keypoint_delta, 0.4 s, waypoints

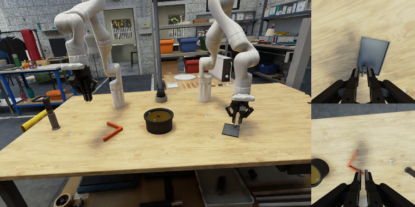R -340 248 711, 0 100 0, -100 0 6, 8. L 400 438 737, 2 100 3, -95 0 31, 18. Camera 501, -3 40 92, 100 7 0

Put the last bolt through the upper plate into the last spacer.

R500500500504500500495500500 L520488550506501493486501492
